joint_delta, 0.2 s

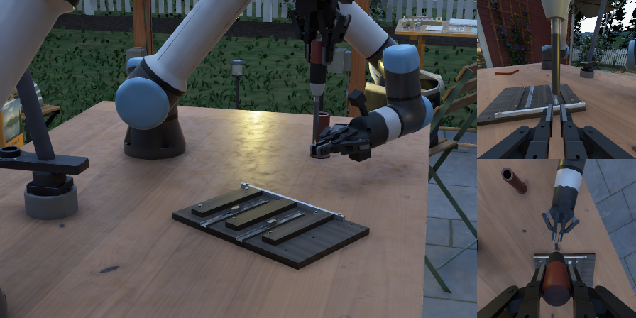R joints 46 37 48 86 90 -14, 481 214 1059, 1 2 -100, 87 -50 0, 31. L joints -13 40 93 51 53 5, 496 233 858, -64 -76 -12, -76 65 0, 11. Camera 687 -1263 1324, -23 92 -31, 97 24 0

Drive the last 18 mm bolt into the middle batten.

R500499499498500500479 L499502497498501500500
